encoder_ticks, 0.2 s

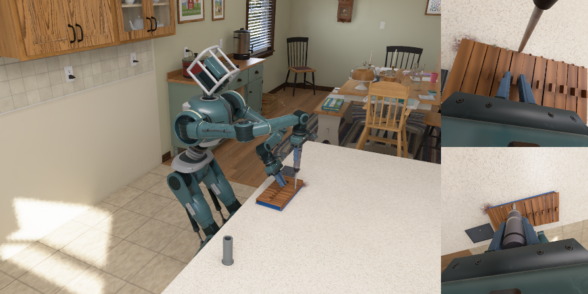R joints 98 5 -90 63 -83 95 61, 535 4 218, 0 0 -100, -6 -100 0, 33. L joints 61 19 -86 108 -154 89 84, 467 8 48, 58 -2 -81, -4 -100 0, 18. Torso joints 341. Base. Camera 1035 -1652 985, -45 80 -39, 87 49 0
3164,2108,1027,2761,1099,3124,2744,33,2739,2265,1073,3274,299,3065,3003,18,341,0,0,2048

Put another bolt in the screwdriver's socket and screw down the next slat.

3163,2108,1026,2763,1098,3123,2745,0,2738,2266,1072,3274,297,3063,3003,18,341,0,0,2048
